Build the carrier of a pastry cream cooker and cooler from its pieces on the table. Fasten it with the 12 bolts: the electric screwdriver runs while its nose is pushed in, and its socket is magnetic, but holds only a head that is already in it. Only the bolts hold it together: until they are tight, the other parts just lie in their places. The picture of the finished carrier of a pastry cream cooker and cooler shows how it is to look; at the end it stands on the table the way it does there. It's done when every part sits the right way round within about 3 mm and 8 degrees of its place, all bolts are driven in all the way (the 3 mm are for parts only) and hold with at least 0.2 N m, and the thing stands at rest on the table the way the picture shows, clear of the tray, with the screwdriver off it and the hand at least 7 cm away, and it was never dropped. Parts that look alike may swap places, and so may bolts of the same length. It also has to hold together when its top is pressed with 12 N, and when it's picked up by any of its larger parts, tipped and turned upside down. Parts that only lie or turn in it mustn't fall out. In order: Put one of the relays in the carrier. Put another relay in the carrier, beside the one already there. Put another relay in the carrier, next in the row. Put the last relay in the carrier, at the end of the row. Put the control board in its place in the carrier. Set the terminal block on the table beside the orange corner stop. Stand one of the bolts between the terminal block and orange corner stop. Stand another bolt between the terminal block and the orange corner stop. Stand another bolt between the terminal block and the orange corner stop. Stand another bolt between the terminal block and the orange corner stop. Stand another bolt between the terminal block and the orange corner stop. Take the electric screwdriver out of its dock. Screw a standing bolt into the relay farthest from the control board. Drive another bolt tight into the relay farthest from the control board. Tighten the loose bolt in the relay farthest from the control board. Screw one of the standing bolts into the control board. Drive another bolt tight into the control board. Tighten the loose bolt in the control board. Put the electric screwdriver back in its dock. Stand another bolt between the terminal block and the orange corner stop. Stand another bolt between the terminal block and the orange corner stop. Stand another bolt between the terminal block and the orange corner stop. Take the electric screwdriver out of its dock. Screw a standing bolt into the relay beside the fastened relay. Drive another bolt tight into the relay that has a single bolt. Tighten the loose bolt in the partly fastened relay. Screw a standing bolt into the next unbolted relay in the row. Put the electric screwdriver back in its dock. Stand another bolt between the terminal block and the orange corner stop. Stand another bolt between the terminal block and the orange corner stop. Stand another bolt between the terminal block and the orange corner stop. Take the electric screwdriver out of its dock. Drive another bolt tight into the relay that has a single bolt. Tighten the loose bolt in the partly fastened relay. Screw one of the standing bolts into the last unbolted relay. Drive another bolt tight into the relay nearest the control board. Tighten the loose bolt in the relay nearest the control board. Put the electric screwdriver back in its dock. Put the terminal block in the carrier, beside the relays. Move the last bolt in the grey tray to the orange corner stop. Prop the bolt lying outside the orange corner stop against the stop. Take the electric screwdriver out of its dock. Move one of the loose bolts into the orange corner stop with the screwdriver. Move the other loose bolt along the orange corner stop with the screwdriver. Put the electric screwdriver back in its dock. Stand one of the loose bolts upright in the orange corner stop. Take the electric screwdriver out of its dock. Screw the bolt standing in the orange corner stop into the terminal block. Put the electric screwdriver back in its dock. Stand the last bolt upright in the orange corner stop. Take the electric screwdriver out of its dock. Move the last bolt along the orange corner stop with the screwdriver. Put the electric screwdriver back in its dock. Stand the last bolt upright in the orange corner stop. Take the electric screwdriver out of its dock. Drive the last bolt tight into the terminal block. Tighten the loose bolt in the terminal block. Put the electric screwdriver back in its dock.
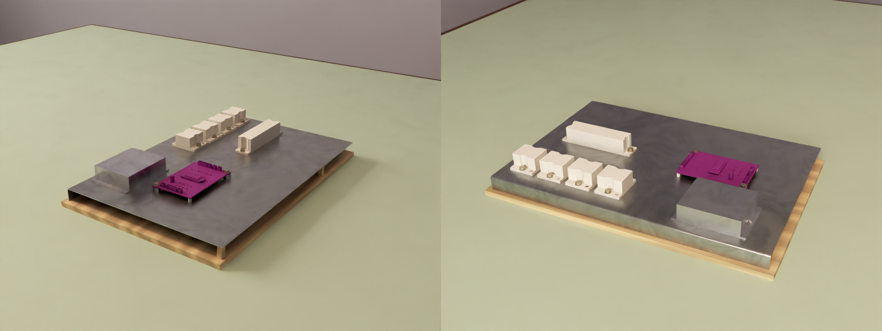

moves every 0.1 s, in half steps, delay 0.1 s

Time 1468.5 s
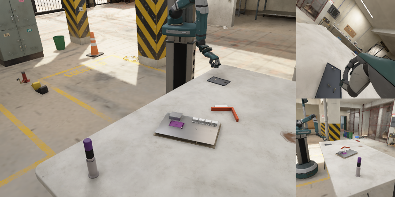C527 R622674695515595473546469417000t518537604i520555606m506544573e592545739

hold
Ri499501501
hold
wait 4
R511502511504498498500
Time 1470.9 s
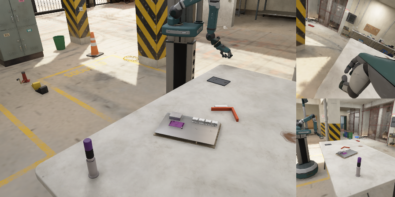C527 R661676758528595516566493425002t517535607i518559608m506544574e620542770

R520528580513492501500
R514528566509492501500
R509522548506494500500
R503514529504498500500
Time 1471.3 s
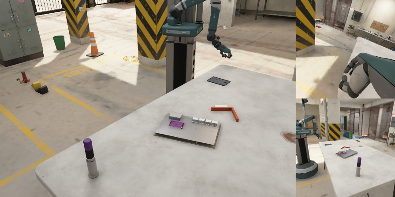C527 R665683775526593526571499429002t517535607i518559608m506544574e628547780

R501504513
hold
R501500502
R501500502500500500500
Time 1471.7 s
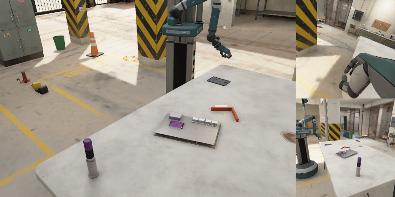C527 R665683777526593527571500429002t517535607i518559608m506544574e628547781

R500500500
hold
B500500500
B504500499
B512500498
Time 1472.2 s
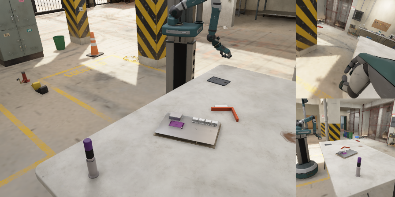C527 R665683776526593526570500429002t517535607i518559608m506544574e628547780

B522500500
R499500498 B532500503
R502500504 B542501505
R502500504500498500500 B549501504
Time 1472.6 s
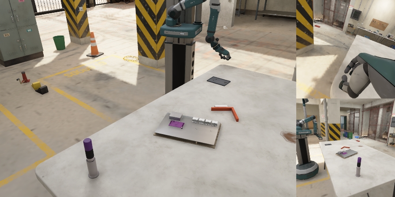C527 R660683764527593526569500428002t517535607i518559608m506544574e624547771

B556501501
R498498496500502500500 B561501498
R499498492 B565501497
R499500492 B567501495
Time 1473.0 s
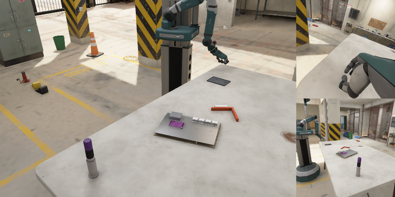C527 R648683740527593526568500427002t517535607i518559608m506544574e613547749

R498500496 B568501495
R498500496500502500500 B567501494
R498500496 B564501493
R498500496 B559501492
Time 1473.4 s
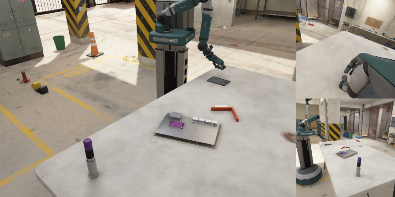C527 R632683708528593525566500425002t517535607i518559608m506544574e595547714

B554501492
B547501492
B539501493
R499500503 B530501494
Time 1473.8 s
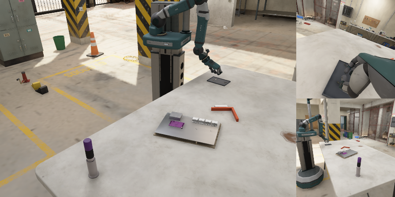C527 R622683689528593524565500424002t517535607i518559608m506544574e587547698

R500500504 B520501495
R500500504 B510501496
R505500509500498500500 B502501505
R510500520500494500500 B499501520
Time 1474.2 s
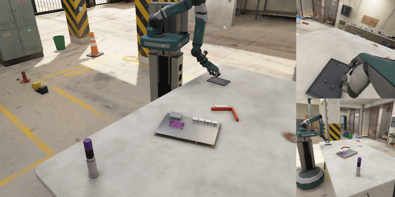C527 R619683683528593525565500424002t517535607i518559608m506544574e582547690

R516500532500490500500 B499501533
R513500532500492500500 B500501532
R505498515 B500501519
R495498489500502500500
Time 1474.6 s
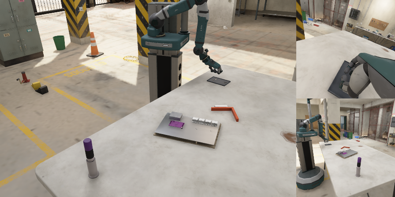C527 R624683696525593528574500433002t517535607i518559608m506544574e586547698

R489500472500508500500
R490500476
R495500487500504500500
R498500494
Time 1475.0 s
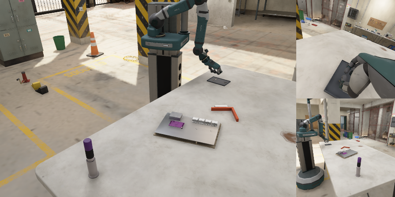C527 R623683692526593527571500430002t517535607i518559608m506544574e586547696

hold
hold
hold
hold
B500500500
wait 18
R497504497500502500500
R489516489500504500500
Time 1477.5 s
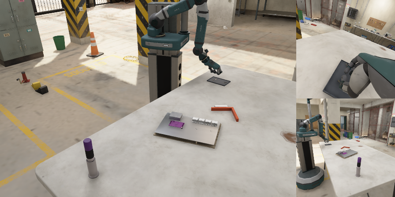C527 R623684691526593527571500429002t517535607i518559608m506544574e586548695

R485522485499506498500
R487524488
R491518493500502500500
R497508497
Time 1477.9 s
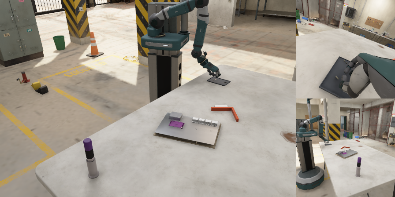C527 R620688689527593526569500427002t517535607i518559608m506544574e587553693

R499502498
hold
hold
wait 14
R505502507
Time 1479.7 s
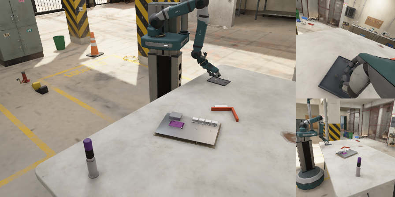C527 R620689689527593526569500427002t517535607i518559608m506544574e587553692

R512508514502498499500
R516512517502496499500
R512516514
R506518509500498500500
